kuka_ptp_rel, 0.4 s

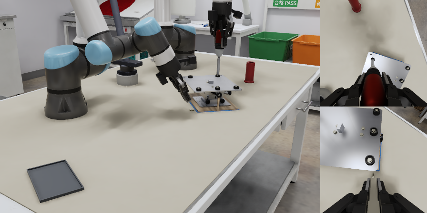R joints 3 1 152 175 68 -43, 410 -180 65, 32 37 -87, 76 -65 0, 14. L joints 28 0 110 111 90 90, 418 79 222, 2 -1 -100, 88 -47 2, 37. Camera 962 -1166 433, -52 78 -34, 83 56 0

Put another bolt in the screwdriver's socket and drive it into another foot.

L: GRIP(28.0)
